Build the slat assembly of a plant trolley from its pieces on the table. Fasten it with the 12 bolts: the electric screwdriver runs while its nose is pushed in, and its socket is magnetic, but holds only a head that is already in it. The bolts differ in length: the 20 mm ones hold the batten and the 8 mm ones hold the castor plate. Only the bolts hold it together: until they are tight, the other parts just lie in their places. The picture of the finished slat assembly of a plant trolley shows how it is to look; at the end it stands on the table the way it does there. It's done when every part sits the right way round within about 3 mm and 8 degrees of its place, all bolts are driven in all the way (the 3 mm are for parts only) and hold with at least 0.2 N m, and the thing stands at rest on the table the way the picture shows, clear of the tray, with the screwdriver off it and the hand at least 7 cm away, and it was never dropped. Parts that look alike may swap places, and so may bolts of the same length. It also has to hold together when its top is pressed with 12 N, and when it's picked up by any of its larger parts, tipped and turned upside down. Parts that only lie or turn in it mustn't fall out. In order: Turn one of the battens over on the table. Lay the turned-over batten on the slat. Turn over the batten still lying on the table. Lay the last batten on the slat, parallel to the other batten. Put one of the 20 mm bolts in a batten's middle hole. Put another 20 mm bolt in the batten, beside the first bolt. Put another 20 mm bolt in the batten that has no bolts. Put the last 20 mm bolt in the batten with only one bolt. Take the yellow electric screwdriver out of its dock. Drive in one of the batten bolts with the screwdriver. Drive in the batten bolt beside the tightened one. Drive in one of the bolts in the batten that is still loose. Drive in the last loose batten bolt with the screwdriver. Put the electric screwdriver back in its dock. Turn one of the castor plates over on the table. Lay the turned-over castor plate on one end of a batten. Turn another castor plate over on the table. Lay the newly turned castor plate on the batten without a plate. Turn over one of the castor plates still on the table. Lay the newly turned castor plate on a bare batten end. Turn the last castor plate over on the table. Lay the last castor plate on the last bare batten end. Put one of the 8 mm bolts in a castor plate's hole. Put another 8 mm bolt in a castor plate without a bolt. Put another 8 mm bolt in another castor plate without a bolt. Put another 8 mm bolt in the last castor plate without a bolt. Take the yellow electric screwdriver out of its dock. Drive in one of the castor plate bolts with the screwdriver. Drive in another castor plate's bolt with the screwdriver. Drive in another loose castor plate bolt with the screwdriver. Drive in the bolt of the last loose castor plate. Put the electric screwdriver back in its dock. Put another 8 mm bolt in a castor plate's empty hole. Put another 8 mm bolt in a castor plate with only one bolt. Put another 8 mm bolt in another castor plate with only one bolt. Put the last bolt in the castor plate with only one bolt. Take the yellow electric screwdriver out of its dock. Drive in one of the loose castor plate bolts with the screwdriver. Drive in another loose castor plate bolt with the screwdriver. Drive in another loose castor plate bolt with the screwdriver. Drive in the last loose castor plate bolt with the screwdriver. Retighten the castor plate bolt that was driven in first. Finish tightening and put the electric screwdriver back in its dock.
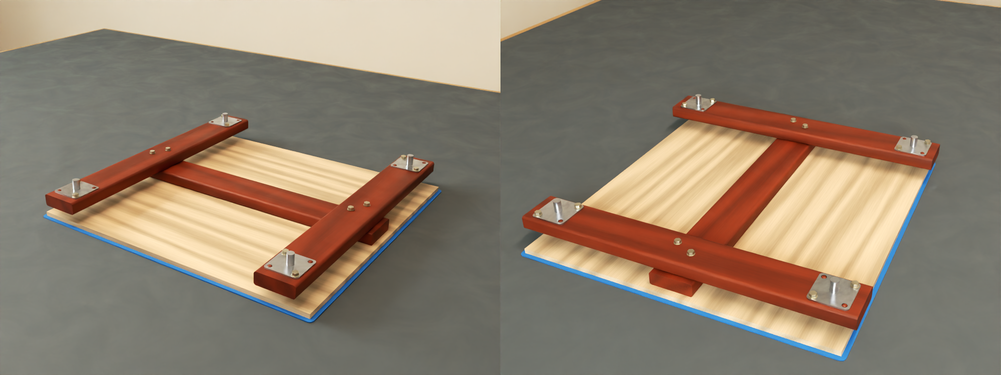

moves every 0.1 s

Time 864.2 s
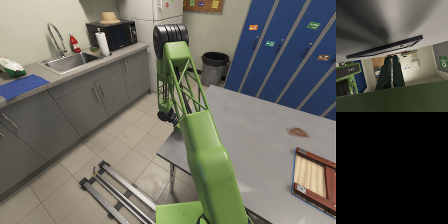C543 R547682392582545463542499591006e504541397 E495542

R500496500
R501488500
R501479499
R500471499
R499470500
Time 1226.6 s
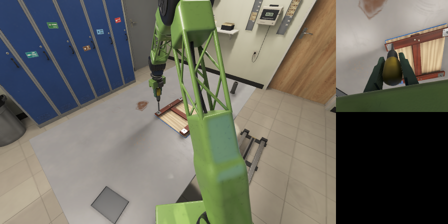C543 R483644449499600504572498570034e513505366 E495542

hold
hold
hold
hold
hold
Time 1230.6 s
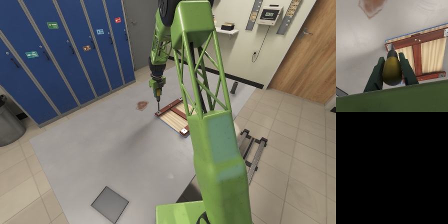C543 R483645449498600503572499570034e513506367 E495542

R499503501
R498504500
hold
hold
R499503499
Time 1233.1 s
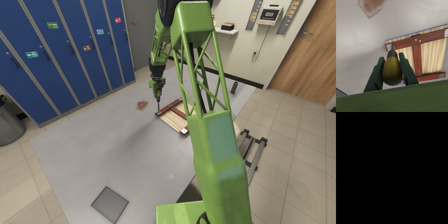C543 R483646449498600503571499570034e512506367 E495542

hold
R499504500
hold
R500503500
hold
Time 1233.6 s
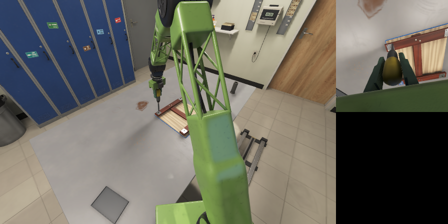C543 R482646449499600503571499570034e512506367 E495542

hold
R499504500500500500500
hold
hold
hold
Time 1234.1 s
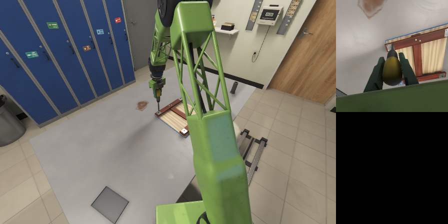C543 R482646449499600503571498570034e512506367 E495542

hold
hold
hold
hold
hold
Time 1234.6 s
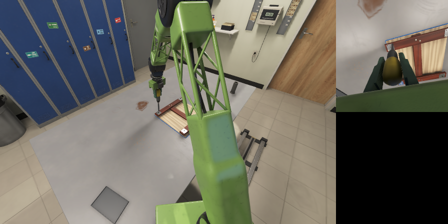C543 R482646449499600503571499570034e512506367 E495542

hold
hold
hold
hold
hold
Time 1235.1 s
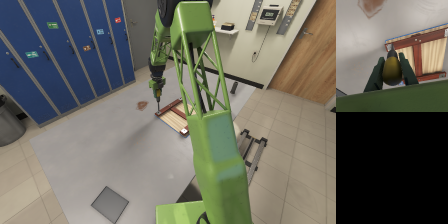C543 R482646449499600503571499570034e512506367 E495542

hold
hold
hold
hold
hold
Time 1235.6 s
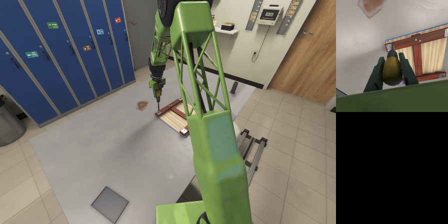C543 R482646449499600503571499570034e512506367 E495542

hold
hold
hold
hold
hold
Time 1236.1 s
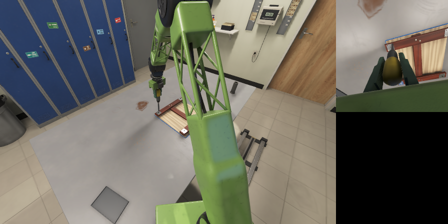C543 R482646449499600503571499570034e512506367 E495542

hold
hold
hold
hold
hold
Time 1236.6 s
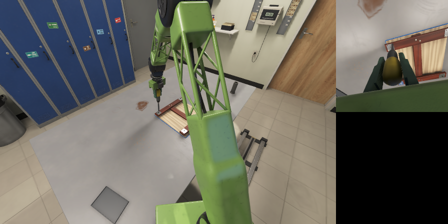C543 R482646449499600503571499570034e512506367 E495542

hold
hold
hold
hold
hold
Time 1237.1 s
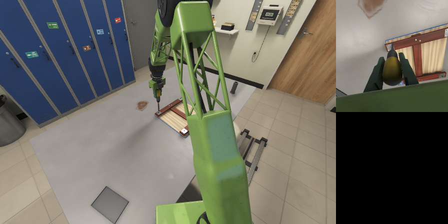C543 R482646449499600503571499570034e512506367 E495542

hold
hold
hold
hold
hold
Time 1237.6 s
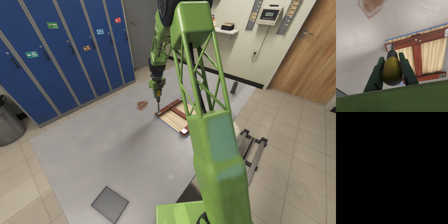C543 R482646449499600503571499570034e512506367 E495542

hold
hold
hold
hold
R500502500
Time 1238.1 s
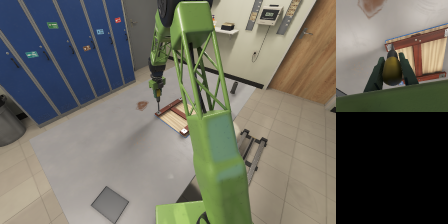C543 R482646449499600503571499570034e512506367 E495542

R500499500
R500497500
R499496500
R500492500
R500485499
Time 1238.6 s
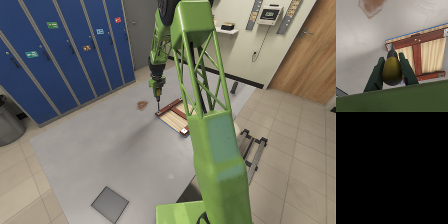C543 R483644449499600503571499570034e513505366 E495542

R501483492
R501489480
R502496475
R502503480
R501508489
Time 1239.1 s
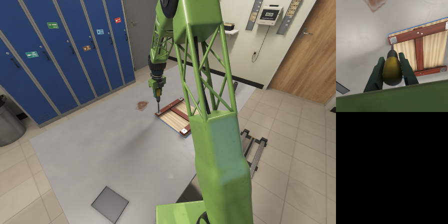C543 R483640440498600504572499570034e514500359 E495542

hold
hold
hold
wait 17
R499500500
R498502502
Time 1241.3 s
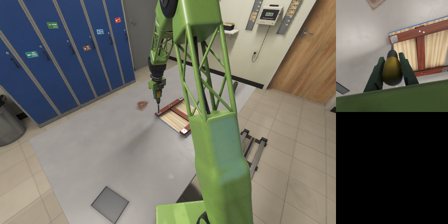C543 R483642439498600503571499570034e514500359 E495542

R498503503
R499504502
R500504501
hold
hold
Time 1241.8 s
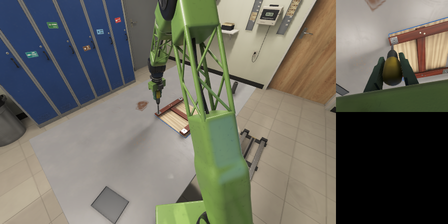C543 R483644440498600503571499570034e513501361 E495542

hold
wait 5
R500500499
R500501499
hold
hold
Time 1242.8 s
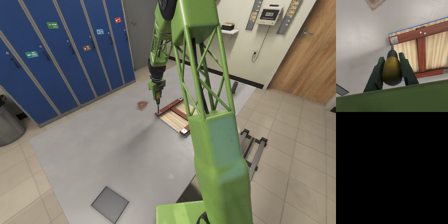C543 R483644440498600503571499570034e513501361 E495542

R500500500
hold
R500500500
R501500500
hold
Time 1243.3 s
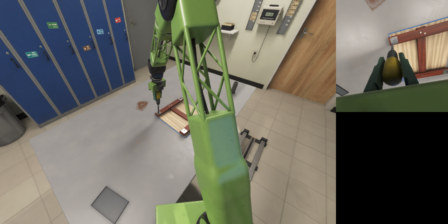C543 R483645440498600503571499570034e513502361 E495542

R500500500
hold
R500500500
R500500500
hold
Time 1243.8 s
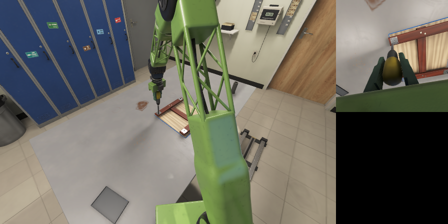C543 R483645440498600504571499570034e513502361 E495542

hold
hold
hold
hold
hold
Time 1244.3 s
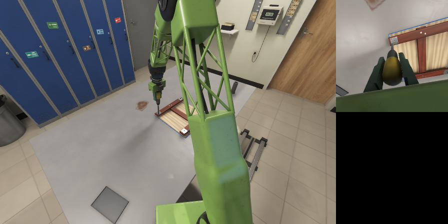C543 R483645440498600504571499570034e513502361 E495542

hold
R500500500
R500502499
R500504499
R500505500
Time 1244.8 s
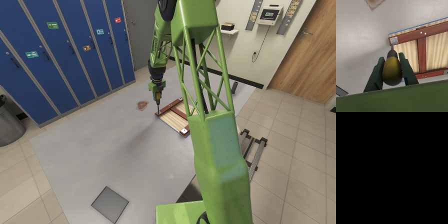C543 R483646440498600504571499570034e513502362 E495542

hold
hold
hold
hold
hold
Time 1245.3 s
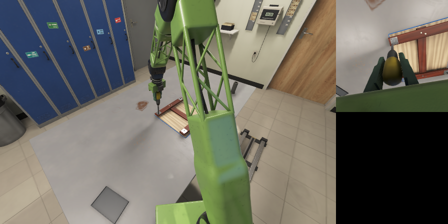C543 R483646440498600504571499570034e513502362 E495542

hold
hold
hold
hold
hold
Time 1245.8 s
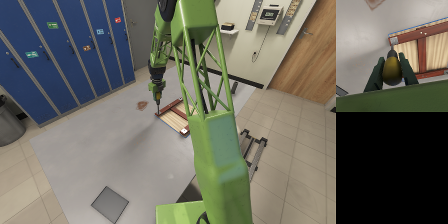C543 R483646440498600504571499570034e513502362 E495542

hold
hold
R500502500
R501499500
R500496500
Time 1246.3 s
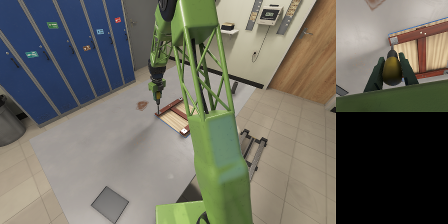C543 R483645440498600503571499570034e513502362 E495542

R500494500
R502488497
R506482494
R515482486
R527484477
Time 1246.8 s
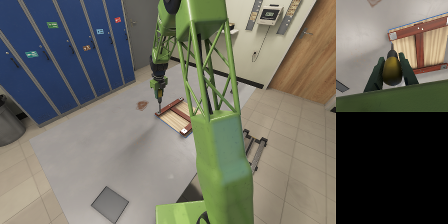C543 R488638435498600504571499570034e516497356 E495542

R536486471
R540491469
R541495468
R540498468
R539501468
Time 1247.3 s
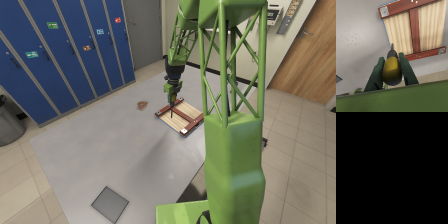C543 R510635418498600504571499570034e529487343 E495542

R539505469
R538508470
R533511472
R526511476
R519510484
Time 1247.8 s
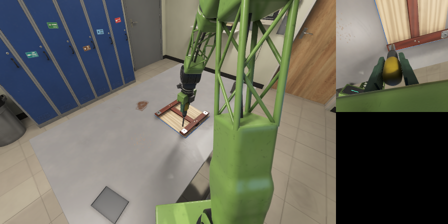C543 R527641403498600504571499570034e538483337 E495542

R511506491
hold
hold
hold
hold
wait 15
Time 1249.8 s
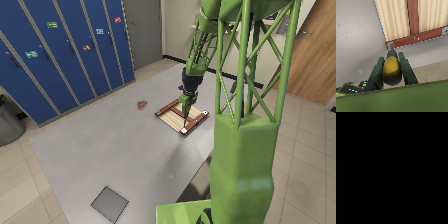C543 R529642402498600503571499570034e539483337 E495542

R500500502
R500502504
R500504503
R500504501
hold
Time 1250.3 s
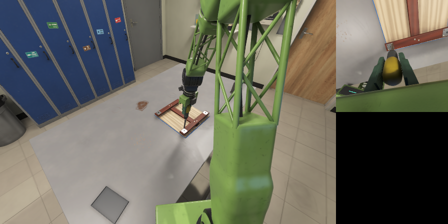C543 R529644403498600503571499570034e539485339 E495542

hold
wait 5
R500500500
R499500499
R499500499
R500500500
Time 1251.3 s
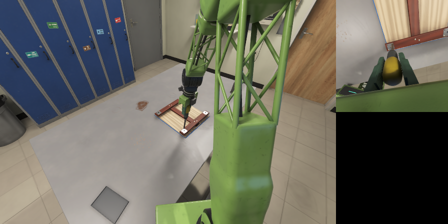C543 R529644403498600503571499570034e539485340 E495542

hold
R500500500
hold
R500500500
R500501500
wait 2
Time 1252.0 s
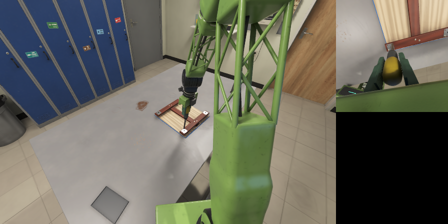C543 R529645403498600503571499570034e539485340 E495542

hold
R500500500
R500501500
hold
hold
hold
